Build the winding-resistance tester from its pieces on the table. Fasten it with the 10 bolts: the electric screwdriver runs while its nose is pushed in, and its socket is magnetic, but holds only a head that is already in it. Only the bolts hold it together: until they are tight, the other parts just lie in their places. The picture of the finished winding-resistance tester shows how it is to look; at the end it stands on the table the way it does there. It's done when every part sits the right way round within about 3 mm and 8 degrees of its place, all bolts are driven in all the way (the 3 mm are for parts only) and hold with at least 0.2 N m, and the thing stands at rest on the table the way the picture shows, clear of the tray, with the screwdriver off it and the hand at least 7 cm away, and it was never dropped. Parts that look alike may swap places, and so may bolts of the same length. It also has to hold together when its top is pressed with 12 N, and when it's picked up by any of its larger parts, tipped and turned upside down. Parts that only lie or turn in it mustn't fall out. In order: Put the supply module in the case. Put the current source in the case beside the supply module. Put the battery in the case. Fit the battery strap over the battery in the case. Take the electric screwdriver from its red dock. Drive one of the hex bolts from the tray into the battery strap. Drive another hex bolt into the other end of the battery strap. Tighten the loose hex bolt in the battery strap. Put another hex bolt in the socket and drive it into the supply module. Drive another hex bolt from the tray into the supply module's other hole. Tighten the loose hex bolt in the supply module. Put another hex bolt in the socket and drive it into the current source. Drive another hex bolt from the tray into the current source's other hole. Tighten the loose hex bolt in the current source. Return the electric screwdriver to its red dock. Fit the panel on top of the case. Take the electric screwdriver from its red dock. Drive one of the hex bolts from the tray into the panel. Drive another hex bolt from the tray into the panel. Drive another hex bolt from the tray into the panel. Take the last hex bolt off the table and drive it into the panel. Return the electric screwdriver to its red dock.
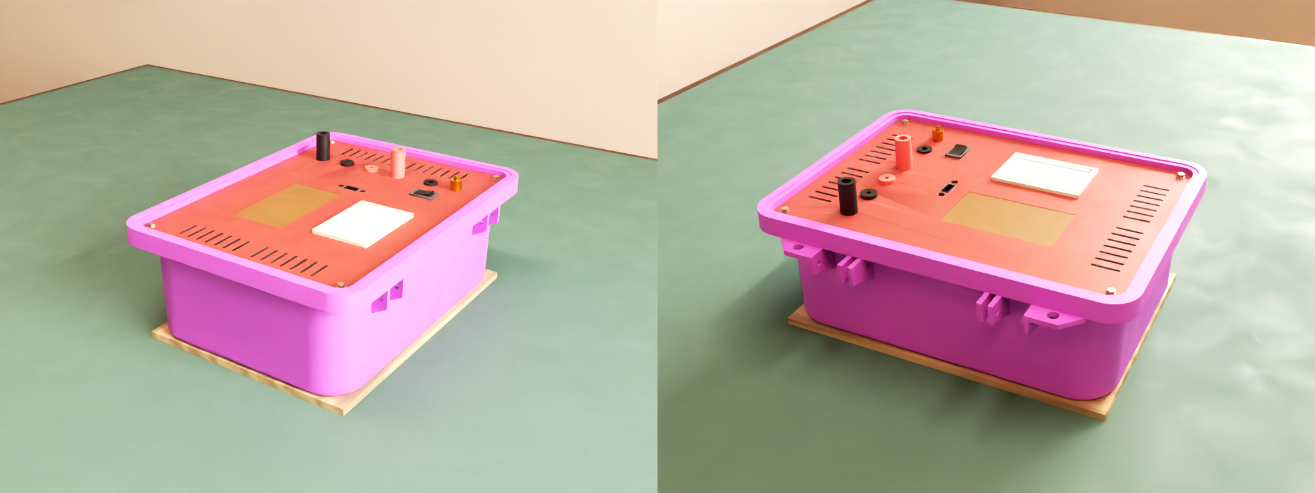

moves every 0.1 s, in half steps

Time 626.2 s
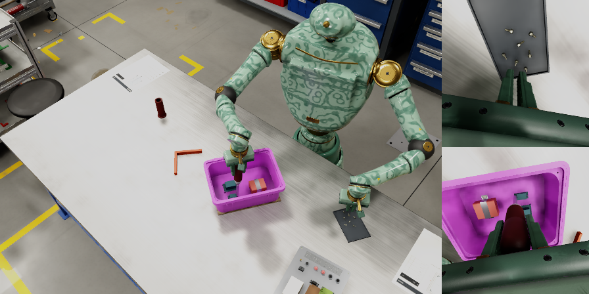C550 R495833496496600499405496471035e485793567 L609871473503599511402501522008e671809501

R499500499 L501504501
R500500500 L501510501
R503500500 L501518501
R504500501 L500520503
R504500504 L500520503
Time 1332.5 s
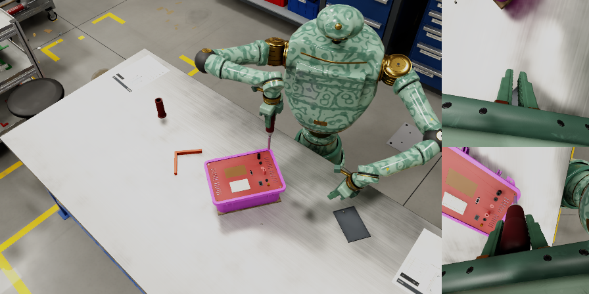C550 R530805537499600500553501585035e468751574 L590853478457589515566520572010e679794498

L581520469468540453500
L568538473472540454500
L554556478478536457505
L537562486484530466500
L521556496489522474497
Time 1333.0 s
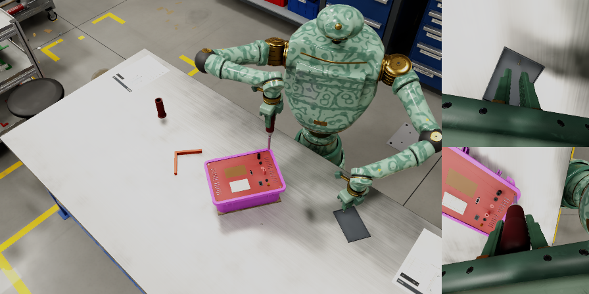C550 R530805537499600500553501585035e468751574 L605866472494600503590504544015e674791495

L510544502493512484500
L504530501
L501514501
hold
L500500503
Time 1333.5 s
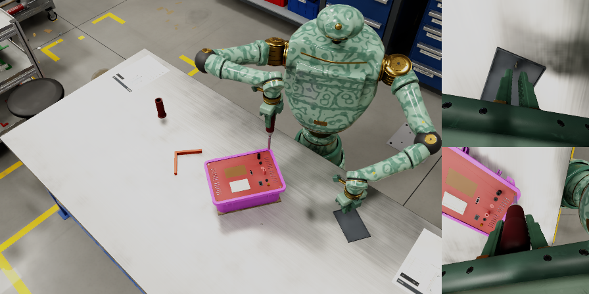C550 R530805537499600500553501585035e468751574 L606871472499600501591500541012e670794496

hold
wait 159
L500500500
L500502500
L501506501
L501512501
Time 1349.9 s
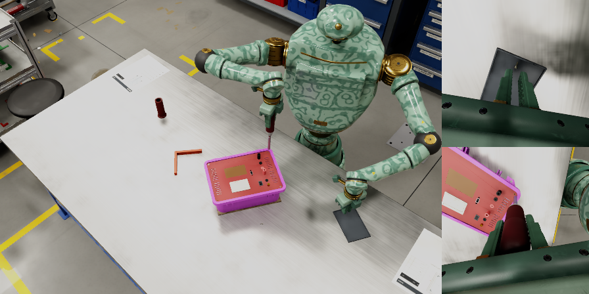C550 R530805537499600500553501585035e468751574 L606872472499600501591500541012e670795496

L501518501
L499520501
L499518501
L501514501
L501508501
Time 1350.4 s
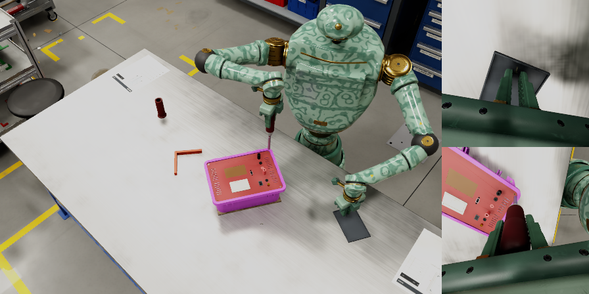C550 R530805537499600500553501585035e468751574 L606877472499600501591500541012e669797497

L501504501
L500502500
hold
hold
L500500500500500500488
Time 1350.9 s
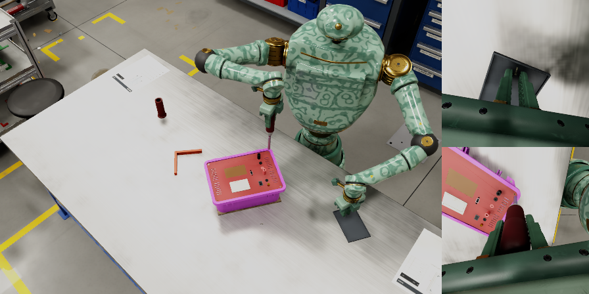C550 R530805538499600500553501585035e468751574 L606878472499600501591500541012e669798497

hold
hold
L500500503
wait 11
L501496501
L501494499
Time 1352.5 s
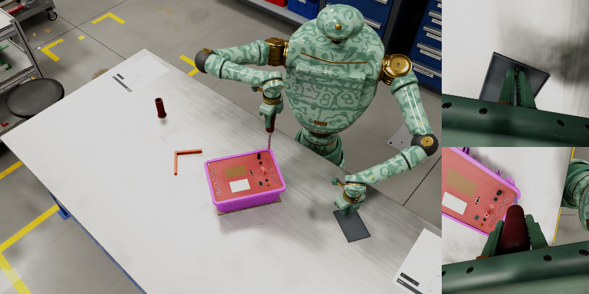C550 R530805537499600500553501585035e468751574 L606878473499600501591500541006e669798497

L504492493
L507492487
L507494482
L509496480
L509500483
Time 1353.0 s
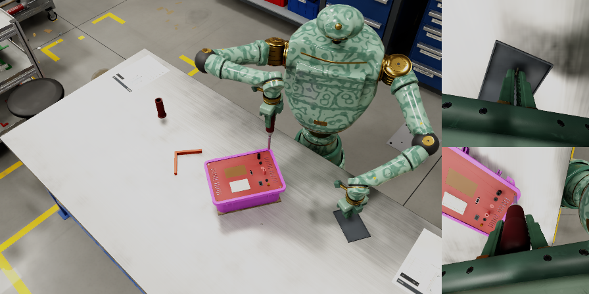C550 R530805537499600500553501585035e468751574 L608876468499600501591500541006e669797496

L507504487
L503506492
L501504496
L501502499
L501502501
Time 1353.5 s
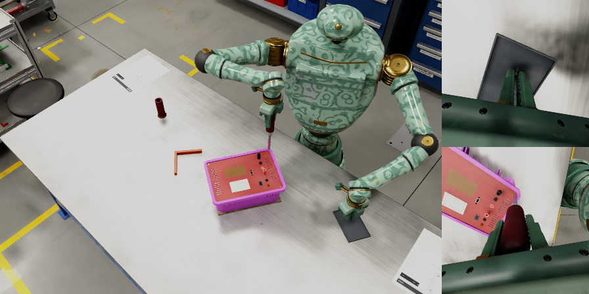C550 R530805537499600500553501585035e468751574 L608878467499600501591500541006e669797496

hold
hold
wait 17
L501500501500500500514
L501500501500500500506
hold
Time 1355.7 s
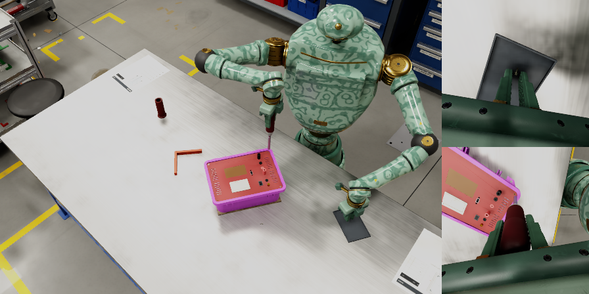C550 R530805538499600500553501585035e468751574 L608878467499600501591500541012e669797497

hold
L500496500500502500500
L500488500500504500500
L500480500500510500500
L500472500500522500500
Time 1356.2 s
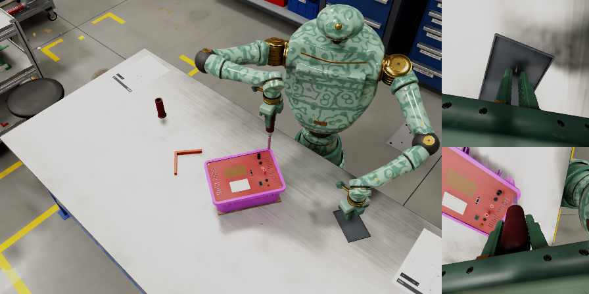C550 R530805537499600500553501585035e468751574 L608875467499600501593500536012e670796496

L499468501501536501500
L500466503501554501500
L499466504501566501503
L499468501501572501500
L500472503503576503500
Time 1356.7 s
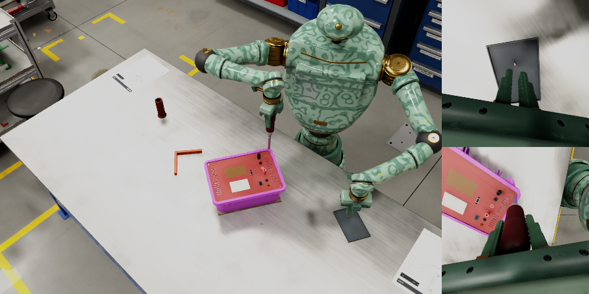C550 R530805537499600500553501585035e468751574 L608866467499600502598502480012e672793495

L499472504503578503500
L499472504503578503503
L499474504501578504496
L499474504501578504500
L500474506501578504500
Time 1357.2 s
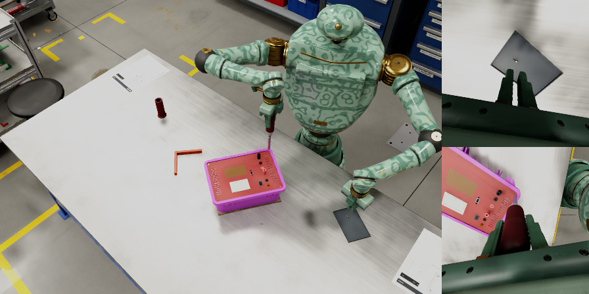C550 R530805537499600500553501585035e468751574 L608859468498600505559506419009e673791495

L497474506501578504500
L497480508500578506500
L497488508500578506500
L497496508500578506500
L497506508501578507500
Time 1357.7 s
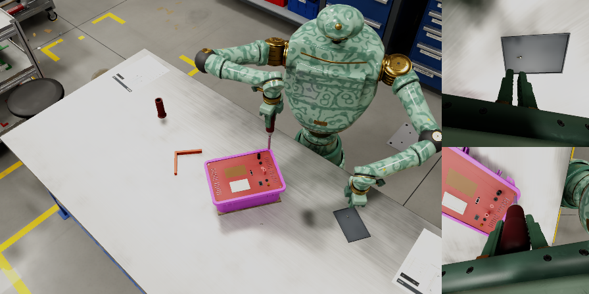C550 R530805537499600500553501585035e468751574 L607856469497600508488507401009e674792495

L498516507500576508500
L500522506498578507500
L501524504498578507500
L500526503500576508500
L499530501500570508500
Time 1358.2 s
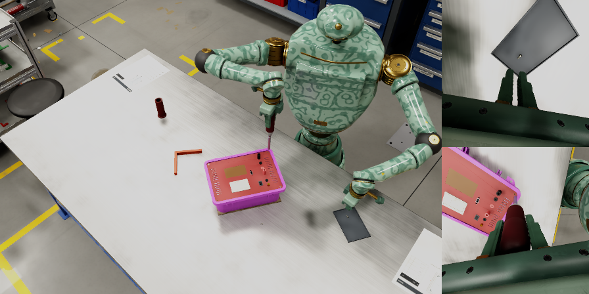C550 R530805537499600500553501585035e468751574 L606863470496599510425504433009e673798498

L500534500498562507500
L501534501498546507500
L501532501499530504500
L500524503499516501500
L499516501
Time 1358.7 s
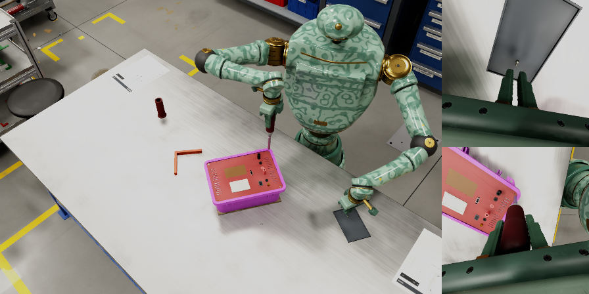C550 R530805537499600500553501585035e468751574 L606871470496599511408501460009e671803500

hold
hold
L501500501
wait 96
L501500501
L501504501
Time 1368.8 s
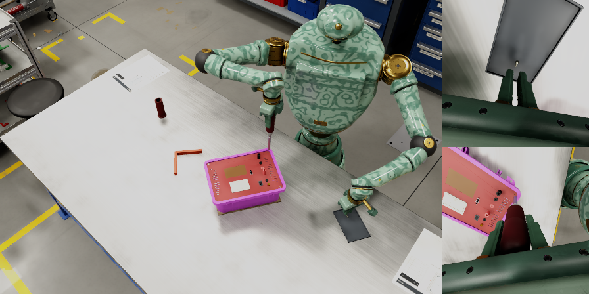C550 R530805537499600500553501585035e468751574 L606872471496599511408501460009e671804500

L501510501
L500516503
L500518503
L500520503
L499518501e499506499
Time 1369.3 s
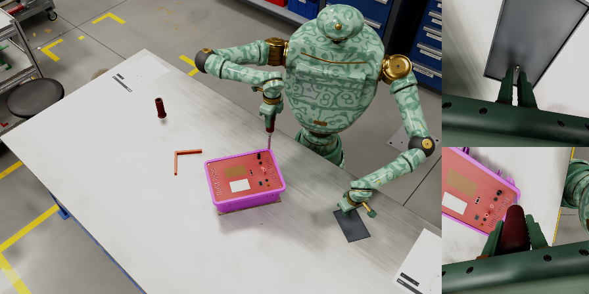C550 R530805537499600500553501585035e468751574 L606876471496599511408501460009e670806501

L500512500
L500506500
L501504501
hold
L501504501
L501504501500500500491
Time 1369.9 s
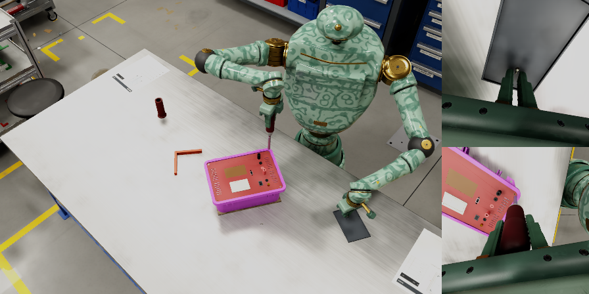C550 R530805538499600500553501585035e468751574 L606878471496599510408500460009e670806500

hold
hold
hold
L501500501
L501492501
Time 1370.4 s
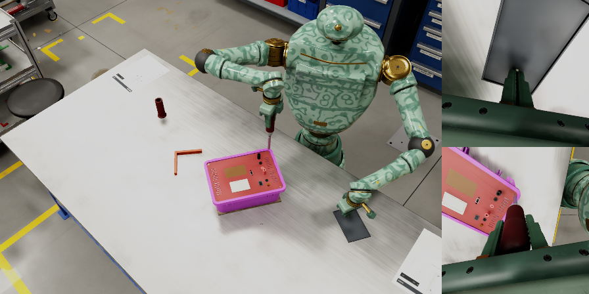C550 R530805537499600500553501585035e468751574 L606878471496599510408500460002e670806500

L500478503501494501500
L499462501503486503500
L494458503506472503500
L487462507508458503500
L482470507510444504500
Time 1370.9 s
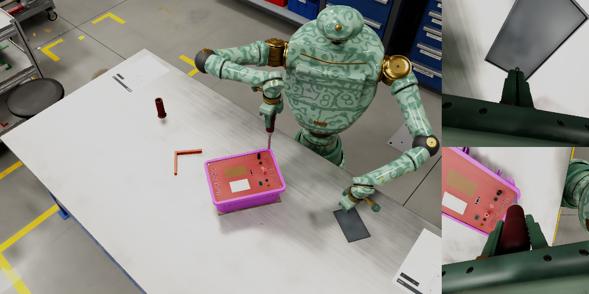C550 R530805537499600500553501585035e468751574 L604868472490599513422500438002e672802499

L477480508513434507500
L474486511515428507500
L473490512518426505500
L473492512521428505500
L473494512524428505500
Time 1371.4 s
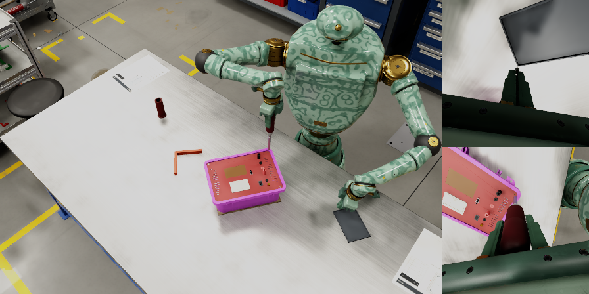C550 R530805537499600500553501585035e468751574 L597866474475595517478512403002e674802499

L473496512524428505500
L473494512527430505500
L472494511530430505500
L472494511532432502500
L470494512534432501500
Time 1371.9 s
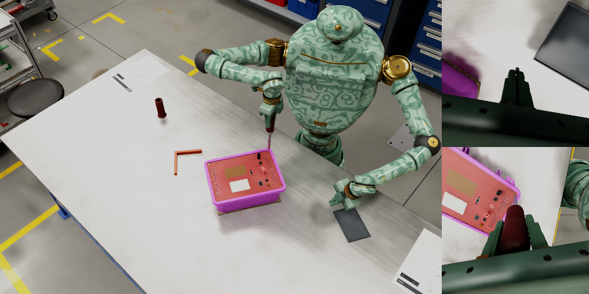C550 R530805537499600500553501585035e468751574 L590864477460589521540538416002e674803500

L471494514535434502500
L473494515538436502500
L473494512540436501500
L472494511541436499500
L470494512542438501500
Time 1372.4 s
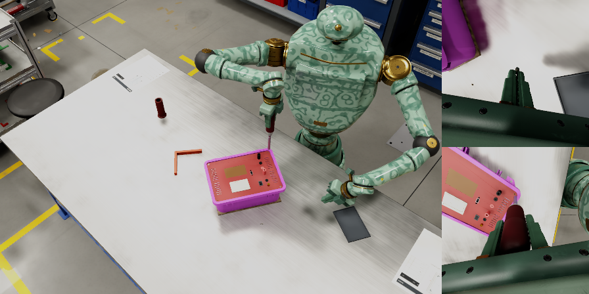C550 R530805537499600500553501585035e468751574 L582863481446581524576559472002e674805501

L470494512545440501500
L474496511547442499500
L474496511550442499500e497502500
L474494511551444498500
L474492511552446499500
